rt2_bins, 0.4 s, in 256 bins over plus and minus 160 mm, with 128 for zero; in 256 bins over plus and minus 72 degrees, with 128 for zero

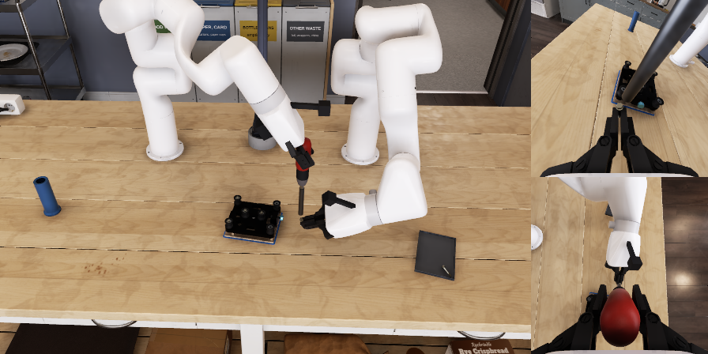R 490 118 311, 0 50 -86, 100 0 1, 34. L 490 146 96, -13 -90 -41, -95 0 31, 3. Camera 1351 71 936, -78 -4 -63, -4 100 -1

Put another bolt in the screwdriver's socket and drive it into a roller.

0 128 128 128 128 128 128 255 128 125 128 128 128 128 255
